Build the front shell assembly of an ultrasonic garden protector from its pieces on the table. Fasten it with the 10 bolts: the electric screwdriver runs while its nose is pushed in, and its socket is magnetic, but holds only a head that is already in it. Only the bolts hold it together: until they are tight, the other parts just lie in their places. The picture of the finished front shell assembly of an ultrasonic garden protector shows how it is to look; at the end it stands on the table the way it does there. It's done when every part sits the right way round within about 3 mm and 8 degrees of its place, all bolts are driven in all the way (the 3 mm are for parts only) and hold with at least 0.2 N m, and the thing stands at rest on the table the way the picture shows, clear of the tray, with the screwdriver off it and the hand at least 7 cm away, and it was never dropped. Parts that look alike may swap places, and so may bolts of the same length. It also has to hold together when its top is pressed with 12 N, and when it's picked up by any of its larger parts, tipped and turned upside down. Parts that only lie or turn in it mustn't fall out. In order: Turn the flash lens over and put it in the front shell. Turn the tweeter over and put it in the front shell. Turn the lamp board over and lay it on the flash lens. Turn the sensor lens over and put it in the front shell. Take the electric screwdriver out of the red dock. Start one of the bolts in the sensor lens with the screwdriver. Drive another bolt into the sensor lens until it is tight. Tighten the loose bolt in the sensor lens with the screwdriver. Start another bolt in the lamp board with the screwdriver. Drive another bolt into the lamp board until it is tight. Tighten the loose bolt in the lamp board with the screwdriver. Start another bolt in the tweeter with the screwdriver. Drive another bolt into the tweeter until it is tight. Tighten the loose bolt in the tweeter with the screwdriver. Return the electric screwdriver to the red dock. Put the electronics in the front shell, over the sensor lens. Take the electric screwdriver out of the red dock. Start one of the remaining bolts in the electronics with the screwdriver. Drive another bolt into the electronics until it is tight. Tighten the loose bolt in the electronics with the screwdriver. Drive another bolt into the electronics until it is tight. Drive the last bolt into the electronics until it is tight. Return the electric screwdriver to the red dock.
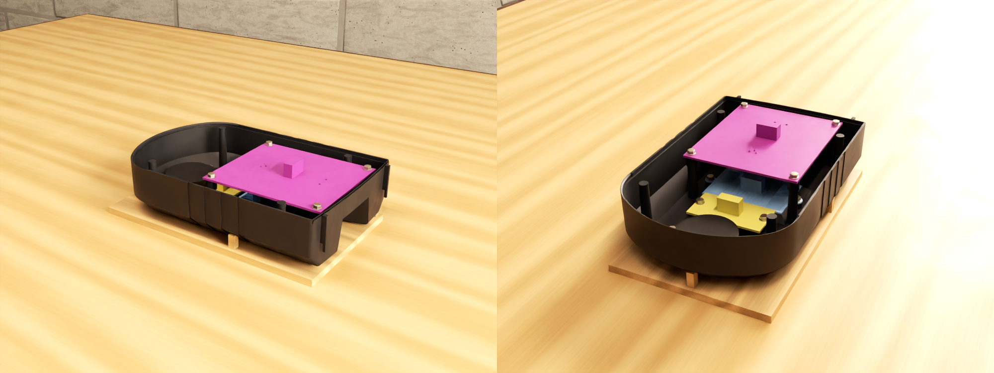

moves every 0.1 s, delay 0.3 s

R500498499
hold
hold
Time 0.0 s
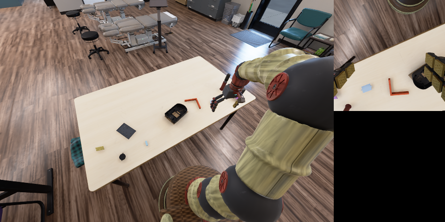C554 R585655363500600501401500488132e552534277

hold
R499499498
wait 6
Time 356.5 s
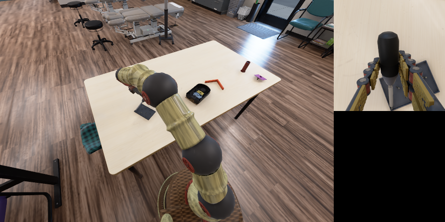C554 R458676407531592524560500420036e493567313

R507504502496500506500
R506504502496500506500
R506504503496500506500
R506504503496500505500
R506504502496500505500
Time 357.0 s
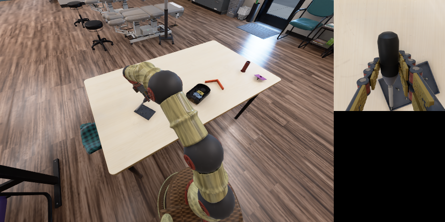C554 R460679409522596517560500420036e497567316

R506504502496500505500
R505502502497500505500
R504502501498500504500
R502502500499500503500
R501501499
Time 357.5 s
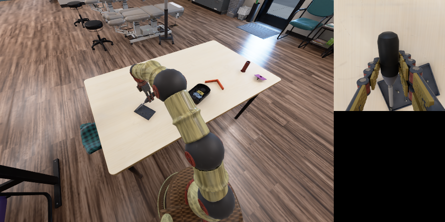C554 R463683410514599510560500420036e500569320

R501500499
R501499499500500499500
hold
hold
hold
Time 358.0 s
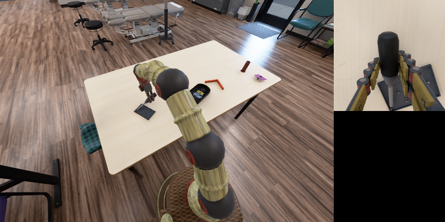C554 R463685411509599507560500420036e502569321

R502498499
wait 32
R500498499
R498498499
R496498499
R496499499
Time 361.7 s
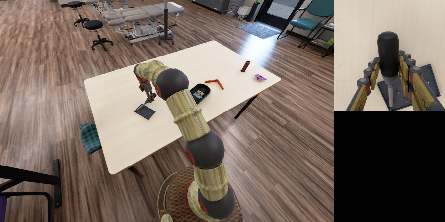C554 R463685411509599506560500420036e502570322

R497499498
R498499497
R498498497
R498499497
R498499497
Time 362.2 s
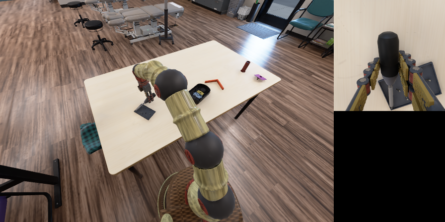C554 R461685410509599506560499420036e501570322

R498500497
R497500497
R497500497
hold
R501499498
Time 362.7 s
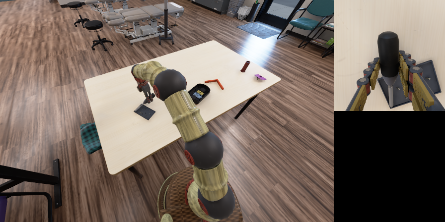C554 R460685409509599506561499421036e500570321

R504497500
R506493501
R505487502
R506482502
R505481501
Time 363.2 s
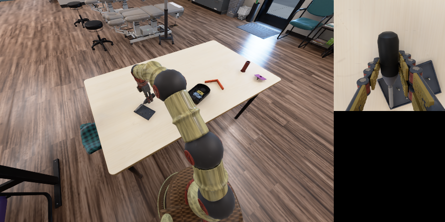C554 R460685409510599507560499420036e500570321

R503485500
R501491500
hold
hold
hold
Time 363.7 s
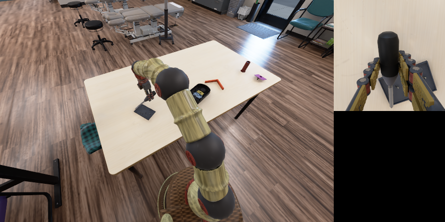C554 R462679410510599507560500420036e502568320

hold
hold
hold
hold
hold
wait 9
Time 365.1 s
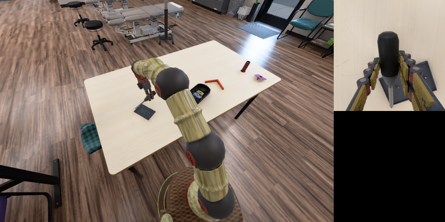C554 R462679410510599507560500420036e502567320

hold
hold
hold
hold
hold
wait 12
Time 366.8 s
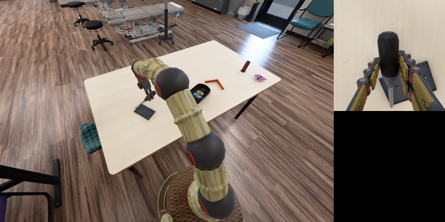C554 R462679410510599507560500420036e502567320

hold
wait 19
R504495499
R507493500500501498500
R515488501500503496500
R523483502500505493500
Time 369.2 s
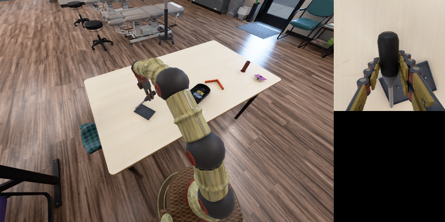C554 R462679410510599507560500420036e502567320

R532478503500506490500
R538474504500508487500
R543472505501509485500
R545470506501509484500
R547471505502509483500
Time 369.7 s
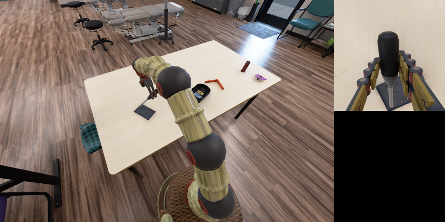C554 R471674411519598506555495417036e503566320

R548472505502509483500
R549474505503509482500
R550475505504510482500
R552477505504510481500
R553478505505509480500
